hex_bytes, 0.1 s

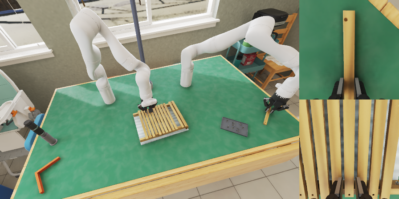R -79 723 592, -2 100 5, -96 0 -28, 20. L 720 769 571, 0 100 0, 79 0 -62, 14. Camera 795, -7 72 69, 100 10 0

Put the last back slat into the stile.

7FF7FF7D9800800800A788008007CD800800800FFF
